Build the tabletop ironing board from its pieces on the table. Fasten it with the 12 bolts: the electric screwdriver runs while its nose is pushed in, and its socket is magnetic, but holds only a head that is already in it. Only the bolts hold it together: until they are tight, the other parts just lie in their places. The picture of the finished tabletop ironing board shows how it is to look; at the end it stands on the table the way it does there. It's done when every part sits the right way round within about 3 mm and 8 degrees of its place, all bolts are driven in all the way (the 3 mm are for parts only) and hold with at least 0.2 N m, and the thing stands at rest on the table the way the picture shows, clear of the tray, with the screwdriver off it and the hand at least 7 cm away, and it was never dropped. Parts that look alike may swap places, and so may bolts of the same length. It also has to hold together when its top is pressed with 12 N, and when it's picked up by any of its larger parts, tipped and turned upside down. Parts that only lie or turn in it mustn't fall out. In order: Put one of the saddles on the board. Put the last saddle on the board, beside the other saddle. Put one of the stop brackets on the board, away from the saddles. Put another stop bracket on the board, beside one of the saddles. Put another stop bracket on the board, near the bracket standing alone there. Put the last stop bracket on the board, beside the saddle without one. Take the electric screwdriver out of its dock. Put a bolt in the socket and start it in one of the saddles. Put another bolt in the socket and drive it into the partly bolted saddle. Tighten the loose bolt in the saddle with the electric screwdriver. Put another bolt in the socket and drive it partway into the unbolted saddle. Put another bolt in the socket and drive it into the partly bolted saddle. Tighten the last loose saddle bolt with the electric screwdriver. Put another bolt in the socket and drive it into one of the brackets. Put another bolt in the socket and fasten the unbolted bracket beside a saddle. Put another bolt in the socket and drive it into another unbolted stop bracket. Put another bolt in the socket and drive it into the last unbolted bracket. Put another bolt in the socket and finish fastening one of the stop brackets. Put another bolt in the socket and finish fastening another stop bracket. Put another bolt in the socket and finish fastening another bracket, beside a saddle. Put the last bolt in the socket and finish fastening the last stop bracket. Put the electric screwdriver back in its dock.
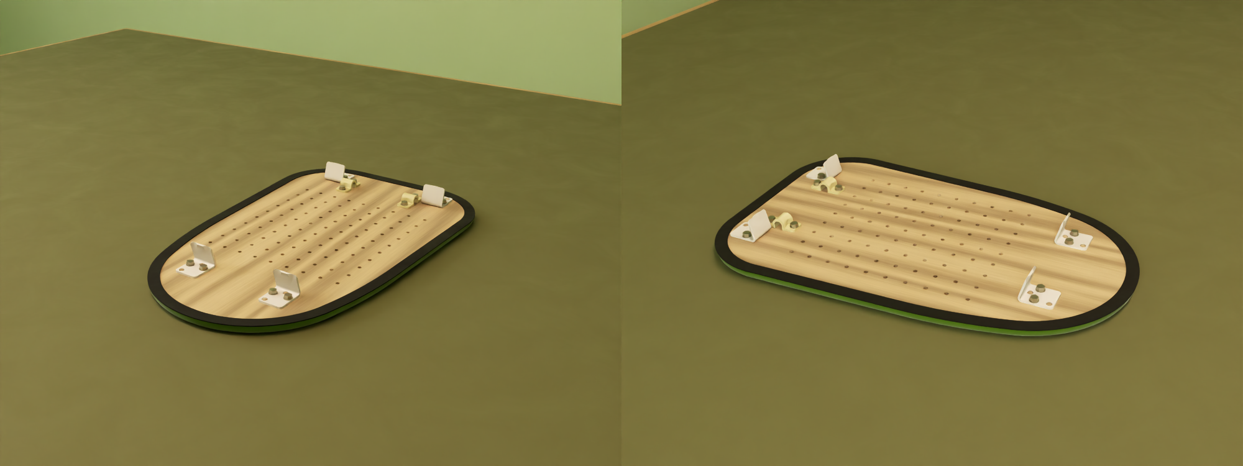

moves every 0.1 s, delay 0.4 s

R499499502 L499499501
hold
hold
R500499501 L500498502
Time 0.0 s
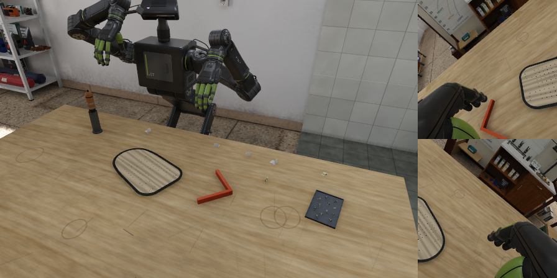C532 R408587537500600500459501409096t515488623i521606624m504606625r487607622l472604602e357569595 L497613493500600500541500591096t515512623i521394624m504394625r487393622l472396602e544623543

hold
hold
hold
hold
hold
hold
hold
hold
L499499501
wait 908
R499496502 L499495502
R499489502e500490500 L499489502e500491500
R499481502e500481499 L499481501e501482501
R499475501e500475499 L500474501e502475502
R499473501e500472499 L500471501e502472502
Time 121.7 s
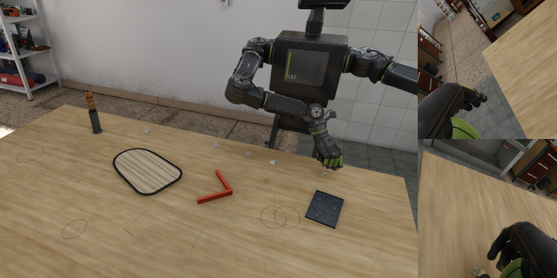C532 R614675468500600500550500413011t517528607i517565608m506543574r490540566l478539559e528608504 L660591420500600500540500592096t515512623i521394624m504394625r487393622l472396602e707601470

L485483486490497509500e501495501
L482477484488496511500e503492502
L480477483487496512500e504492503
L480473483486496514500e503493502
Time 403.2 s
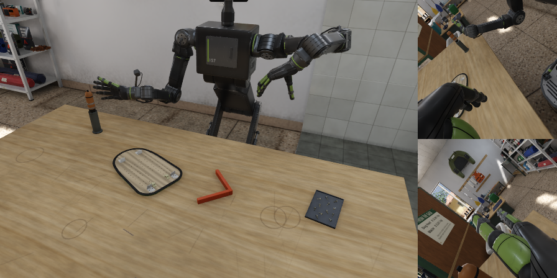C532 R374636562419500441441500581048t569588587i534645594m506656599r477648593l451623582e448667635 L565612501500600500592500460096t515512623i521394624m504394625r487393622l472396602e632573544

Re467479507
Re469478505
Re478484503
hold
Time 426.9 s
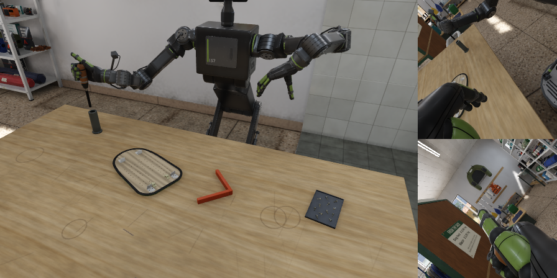C532 R355603545420490441442489581000t565595580i521543580m505537574r489539575l470553578e415641621 L564612501500600500592500460096t515512623i521394624m504394625r487393622l472396602e632573544

R501479502
R500488502
R500496501
hold
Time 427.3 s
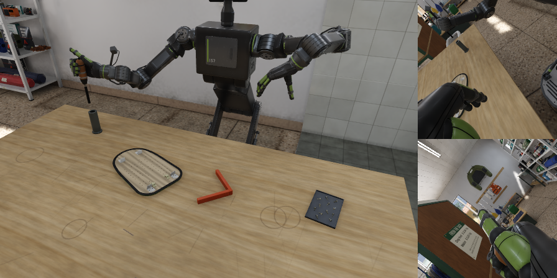C532 R355595545420490441442489581000t566595580i521543580m505537574r489539575l470553578e414639619 L564612501500600500592500460096t515512623i521394624m504394625r487393622l472396602e632573544

hold
hold
hold
hold
B501502500
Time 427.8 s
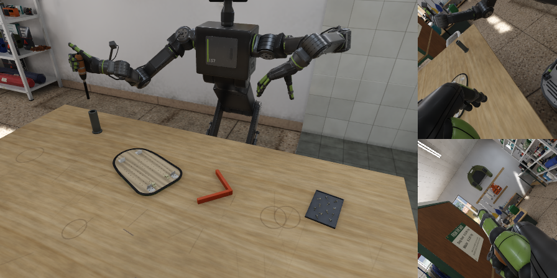C532 R355593545420490441442489581000t566595580i521543580m505537574r489539575l470553578e413638618 L564612501500600500592500460096t515512623i521394624m504394625r487393622l472396602e632573544

B504510500
B510522500
B516535500
B520545500
B523552501
B525555501
R499499503500500499500 B525555500
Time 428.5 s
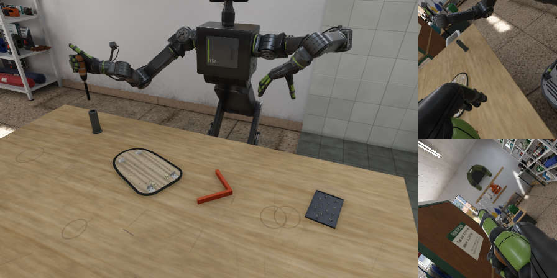C532 R358593541420490441442489581000t566595580i521543580m505537574r489539575l470553578e419638611 L568611497500600500592499460096t515512623i521394624m504394625r487393622l472396602e639574537

R498499503 B523551500
B520545500
B515535500
B510523500
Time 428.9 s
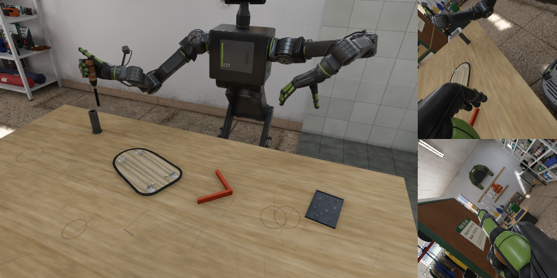C532 R376593521420490441442489580000t566595580i521543580m505537574r489539575l470553578e436638592 L586613477500600501592500460096t515512623i521394624m504394625r487393622l472396602e656573518

B505511500
B506508500
B511515500
B516522500
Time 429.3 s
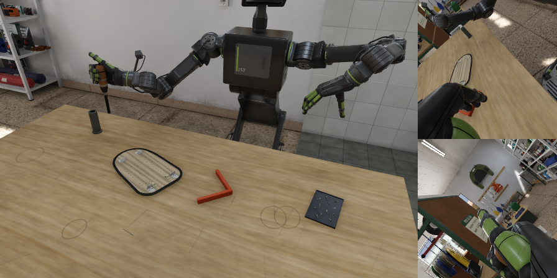C532 R390592506420490441442489580000t566595580i521543580m505537574r489539575l470553578e448638580 L599613463500600501592501460096t515512623i521394624m504394625r487393622l472396602e667573506

B515521500
B508512500
hold
hold
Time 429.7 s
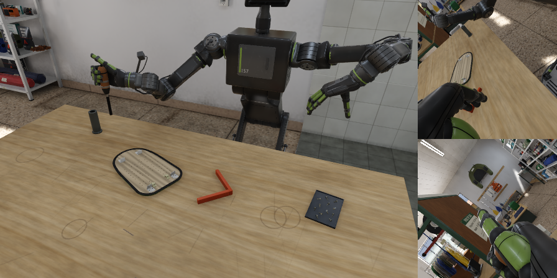C532 R391593504420490441441490580000t566595580i521543580m505537574r489539575l470553578e452638573 L601611460500600499592499460096t515512623i521394624m504394625r487393622l472396602e671573499

Rl501499499
hold
Rl500499499
Rr500500497
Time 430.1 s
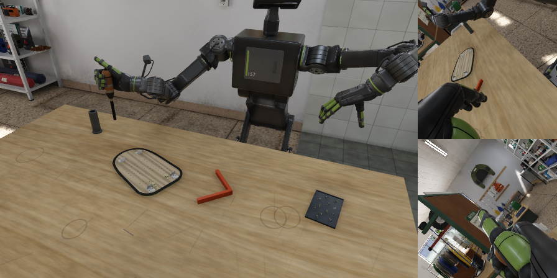C532 R396592496420490441442489580000t566595580i521543580m505537574r489539575l470553578e454638570 L606613453500600501592501460096t515512623i521394624m504394625r487393622l472396602e673573497

hold
hold
hold
hold
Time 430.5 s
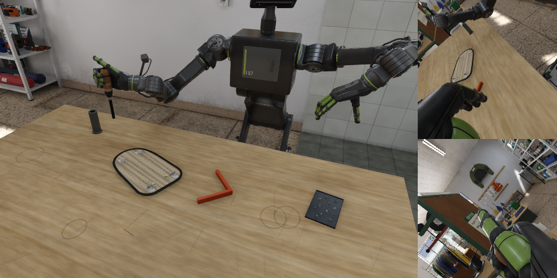C532 R395593497420490440441489580000t566595580i521543580m505537574r489539575l470552578e454638570 L605612453500600500592500460096t515512623i521394624m504394625r487393622l472396602e673573496

hold
hold
hold
hold
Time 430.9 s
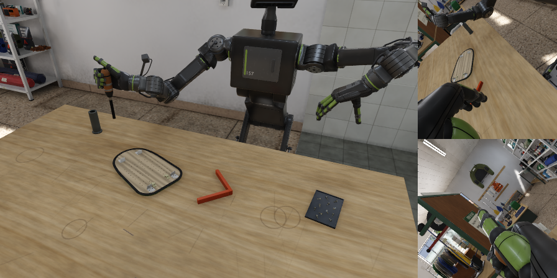C532 R395593497420490441441489580000t566595580i521543579m505537574r489539575l470552578e454638570 L605612454500600500592500460096t515512623i521394624m504394625r487393622l472396602e673573497

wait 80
Lm500501500
Li498500500m500512501r500507501l500501501
Li496500500m500543488r500533498l502518507
Li495500500m501558464r502561474l505549500
Lm502543455r502554453l507562474
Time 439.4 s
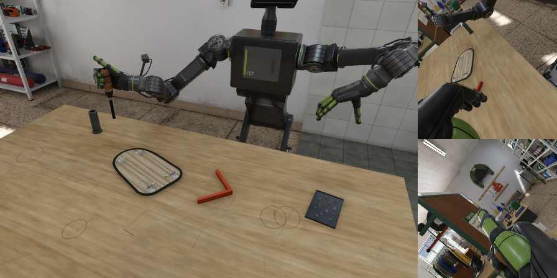C532 R395593497420490441441489580000t566595580i521543579m505537574r489539575l470552578e454638570 L605612453500600500592500460096t515512623i521394624m504394625r487393622l472396602e673573497

Li498500500m502519466r504529452l505542454
Lm501504486r502507473l503514461
Lm500502493r500501492l501501483
Lm500500495r500500495l501500494
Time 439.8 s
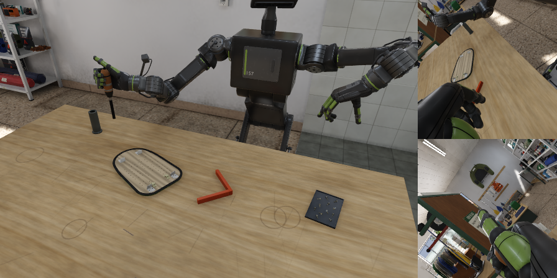C532 R395593497420490441441489580000t566595580i521543579m505537574r489539575l470552578e454638570 L605612453500600500592500460073t515512623i516395624m505452593r489454597l475447601e673573497

Ll500500496
hold
Ll500500499
hold
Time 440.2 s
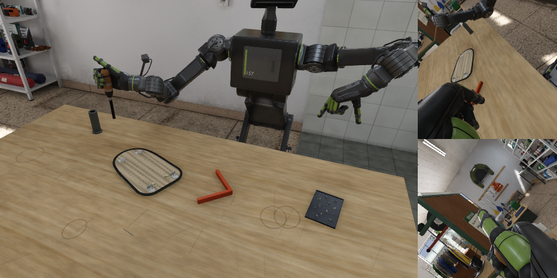C532 R395593497420490441441489580000t566595580i521543579m505537574r489539575l470552578e454638570 L605612453500600500592500460072t515512623i515394624m506457575r490460569l479462562e673573497

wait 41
L500500500499501500500t500495501i500505501
L500504497496506498500t500488502i500511502
L499508492491512496500t500487501i500514501e493501491
L497516484485519493500t500489498i500513494
L496523478481526491500t500490492i500511489
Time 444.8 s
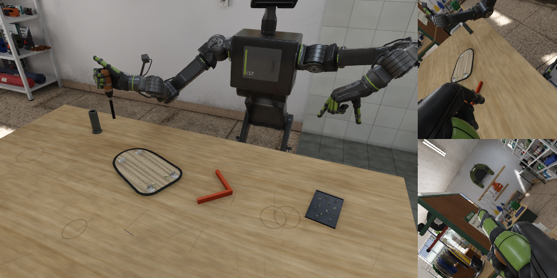C532 R395593497420490441441489580000t566595580i521543579m505537574r489539575l470552578e454638570 L605612453500600500591500460070t515511623i515396624m506456574r490460566l479461560e673573496

L495525477479531490500t500488485i501512483
L495524477480534490500t501489485i501510488
L495523477483535489500t500495491i500503493
L495523476485536488500i499498500e477495484
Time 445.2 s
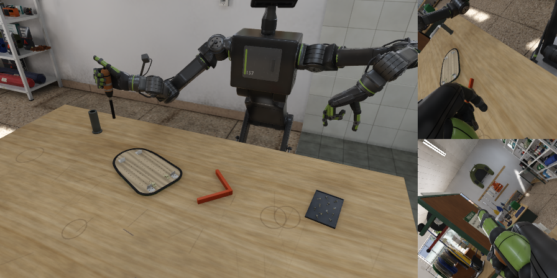C532 R395593497420490441441489580000t566595580i521543579m505537574r489539575l470552578e454638570 L604619446506598479577482438044t515495622i516415620m506456574r490460566l479461560e668573491

L496523476487537488500t500495498i500503499m500500499r500500499l500500499
L496523477489538488500t500491497i501508497m500500497r500500497l501500497
L496524478492538487500t501486496i502513495
L497524478494538486500t500501500i499498501m500500501r500500501l500500501
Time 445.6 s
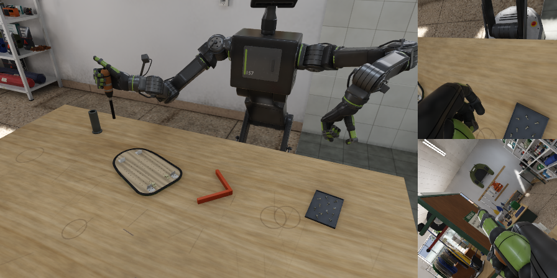C532 R395593497420490441441489580000t566595580i521543579m505537574r489539575l470552578e454638570 L601630434502588452533454417031t516485608i516422608m506456574r490460566l479461560e659571485

L496522478496538486500i499494503l500500502
L495521479498538487500e475503487
L495522481500538486500m500500501
L494522481501538485500e476514488
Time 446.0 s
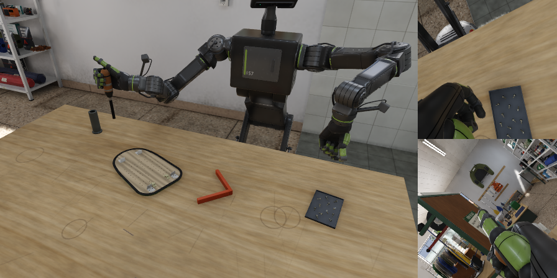C532 R395593497420490441441489580000t566595580i521543579m505537574r489539575l470552578e454638570 L599640423488582444475443422016t516474605i517432605m506456572r490460564l479461558e650573479

L493521481502538485500
L492520480504537485500
L491519480506537484500
L491520482507537484500
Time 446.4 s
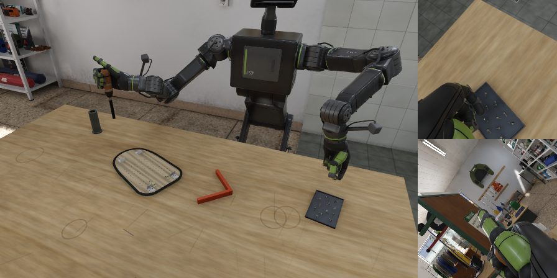C532 R395593497420490441441489580000t566595580i521543579m505537574r489539575l470552578e454638570 L595651415475585454427453451026t516481607i516425608m506456574r490460566l479461559e639576474

L491520482508536484500e471521492
Re501499499 L492521482509535483500
L492522483509535483500
L491522486509532484500
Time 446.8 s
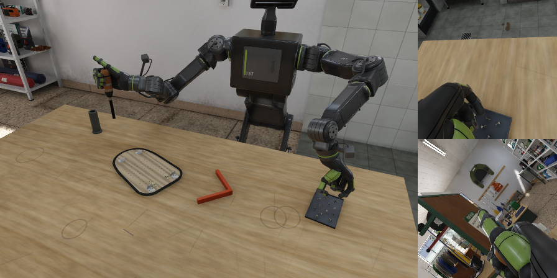C532 R395593497420490441441489580000t566595580i521543579m505537574r489539575l470552578e454638570 L591660407477594476403475497026t516481607i516425608m506456574r490460566l479461559e626582470

L493519490506522489500
L496522496503512494500
L500520499501505497500
L501516501e496517501
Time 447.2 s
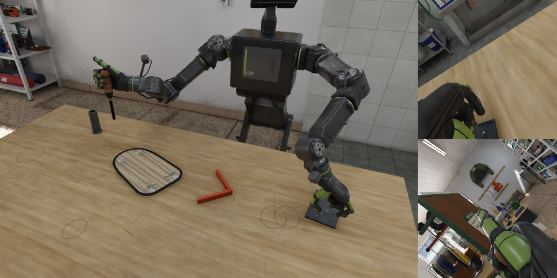C532 R395593497420490441441489580000t566595580i521543579m505537574r489539575l470552578e454638570 L588670400494600497410496544026t516481607i516425608m506456574r490460566l479461559e613592468

Re500500498 L501515501
L502514502499500501500
L503508504
L506509508
